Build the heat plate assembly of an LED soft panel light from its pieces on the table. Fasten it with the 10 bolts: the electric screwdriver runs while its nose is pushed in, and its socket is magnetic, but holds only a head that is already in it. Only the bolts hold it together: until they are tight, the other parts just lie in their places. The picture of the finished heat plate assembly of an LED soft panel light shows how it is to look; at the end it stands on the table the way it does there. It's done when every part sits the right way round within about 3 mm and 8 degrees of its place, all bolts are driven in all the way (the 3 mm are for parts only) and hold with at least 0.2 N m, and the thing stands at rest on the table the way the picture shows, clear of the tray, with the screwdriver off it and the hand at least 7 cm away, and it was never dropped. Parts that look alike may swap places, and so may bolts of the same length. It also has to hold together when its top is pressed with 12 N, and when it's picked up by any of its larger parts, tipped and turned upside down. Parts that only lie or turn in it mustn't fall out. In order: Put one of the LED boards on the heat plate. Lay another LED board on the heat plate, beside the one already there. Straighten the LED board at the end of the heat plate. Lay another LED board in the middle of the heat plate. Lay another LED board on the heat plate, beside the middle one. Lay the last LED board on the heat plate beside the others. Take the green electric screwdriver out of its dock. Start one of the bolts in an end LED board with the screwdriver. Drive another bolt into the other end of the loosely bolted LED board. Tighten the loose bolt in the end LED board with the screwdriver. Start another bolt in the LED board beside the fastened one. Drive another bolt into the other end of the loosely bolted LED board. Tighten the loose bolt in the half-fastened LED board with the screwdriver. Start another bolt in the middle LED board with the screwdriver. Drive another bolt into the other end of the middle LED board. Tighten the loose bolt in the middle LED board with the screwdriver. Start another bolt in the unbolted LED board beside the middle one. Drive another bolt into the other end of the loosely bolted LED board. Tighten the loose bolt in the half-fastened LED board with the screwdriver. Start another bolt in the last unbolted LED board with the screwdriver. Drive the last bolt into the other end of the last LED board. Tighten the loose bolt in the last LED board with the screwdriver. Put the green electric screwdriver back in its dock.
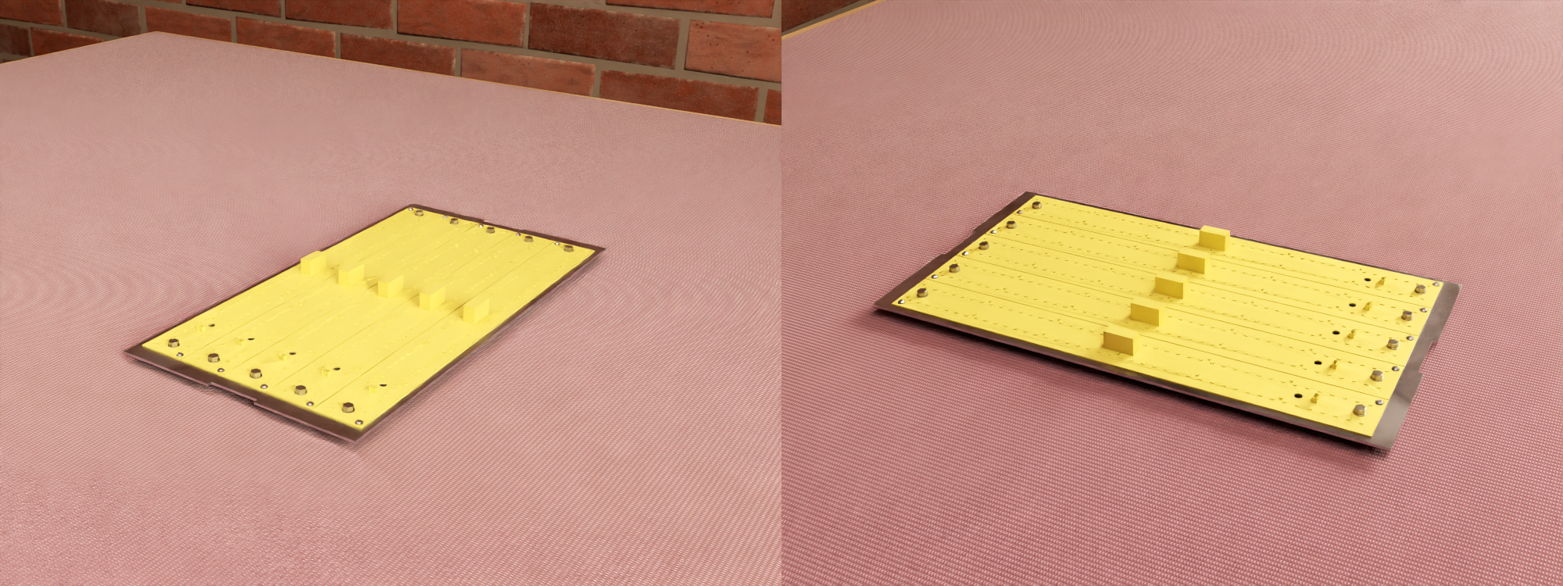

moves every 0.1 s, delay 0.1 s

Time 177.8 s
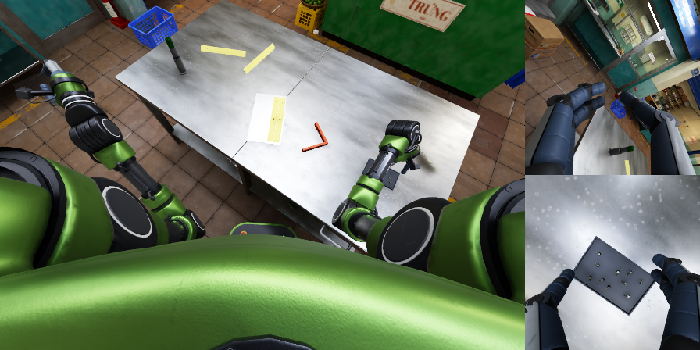C569 R636684327504594466401500488110t500436645i512563647m488563647e570649272 L356592355416517552524425562020t500519645i512482647m488482647e436653264

hold
hold
hold
hold
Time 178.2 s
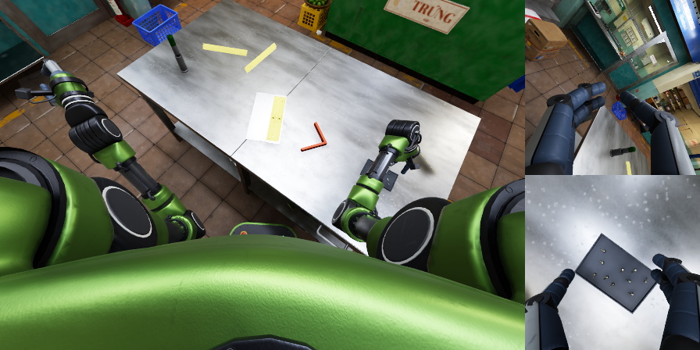C569 R637684327504594466401500487110t500436645i512563647m488563647e572649272 L357592353416517551523425562020t500519645i512482647m488482647e438653262

hold
hold
hold
hold
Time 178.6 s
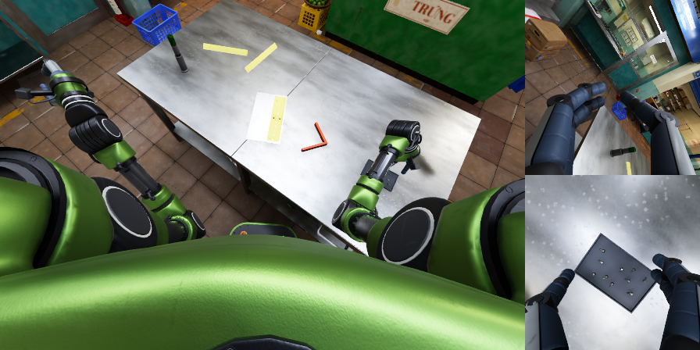C569 R638684326504594467401500487110t500436645i512563647m488563647e573649271 L358592353416517551523425562020t500519645i512482647m488482647e439653261

hold
hold
hold
hold
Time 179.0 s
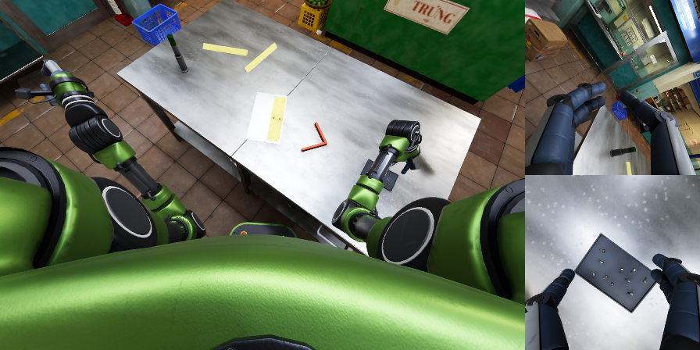C569 R638684326504594466401500487110t500436645i512563647m488563647e573649271 L357592353416517551523425562020t500519645i512482647m488482647e439653261

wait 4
R501504500
R503513502
R504520504
R504522505
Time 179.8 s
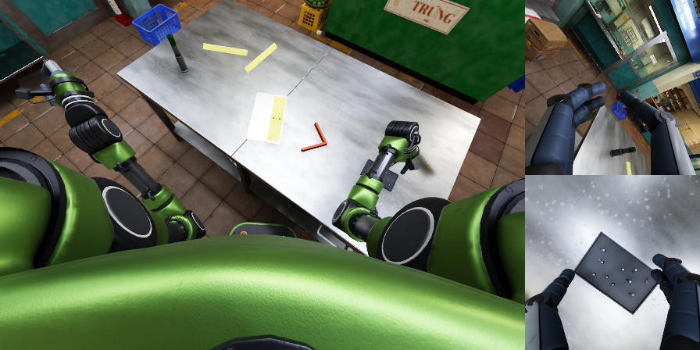C569 R639686327504594466401500487110t500436645i512563647m488563647e573649271 L357592353416517551523425562020t500519645i512482647m488482647e439653262

R503517504
hold
hold
hold
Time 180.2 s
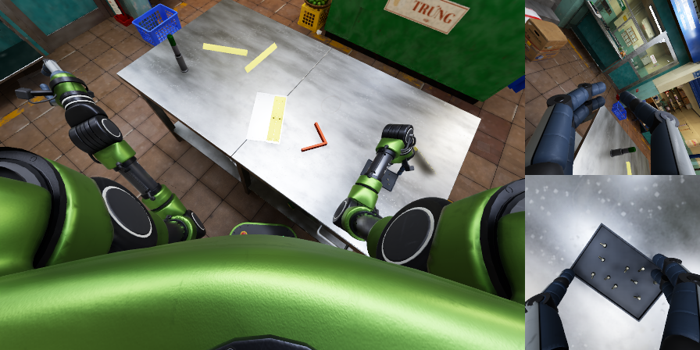C569 R639692328504594466401500487110t500436645i512563647m488563647e574648272 L357592353416517551523425562020t500519645i512482647m488482647e439653261

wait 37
R502498499t500505500i500495500m500495500
R510493501502499500500t500512500i500488500m500488500
R521488504504498501500t500512500i500488500m500488500
R536483508506496501500t500512500i500488500m500488500
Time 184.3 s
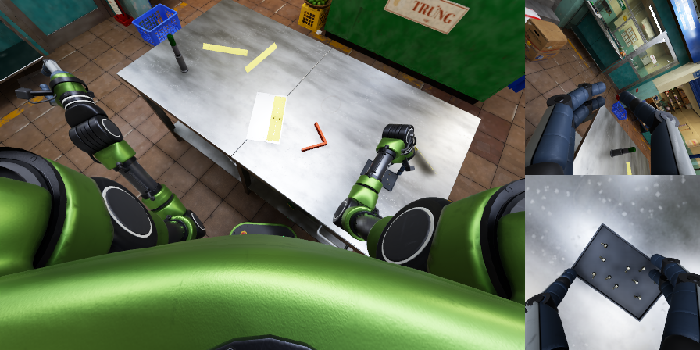C569 R640691328504594467401500487099t500441646i512558647m488558647e574648272 L357592353416517551523425562020t500519645i512482647m488482647e439653261

R549481509508495502500t500512500i500488500m500488500
R558481509510494502500t500512500i500488500m500488500
R562483509511493502500t500512500i500488500m500488500
R564489510512492502500t500512500i500488500m500488500
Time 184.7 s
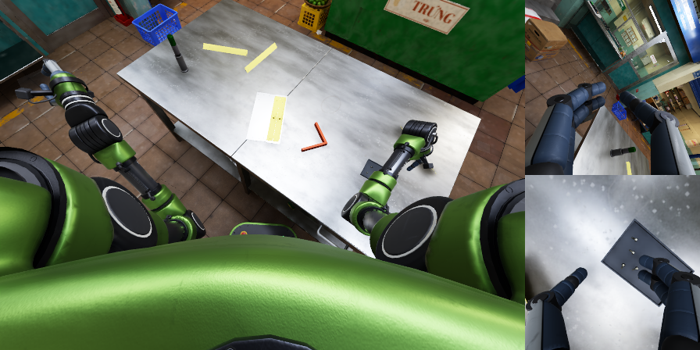C569 R655686332503597475402499482069t500457646i512543647m488542647e582645276 L357592353416517551523425562020t500519645i512482647m488482647e439653261

R563496512512492502500t500511500i500488500m500489500
R560502512511493502500t500509498i500493499m500493499
R556506511510494501500t500521493i500484496m500484496
R548507510509495501500t500531487i500476492m500475492
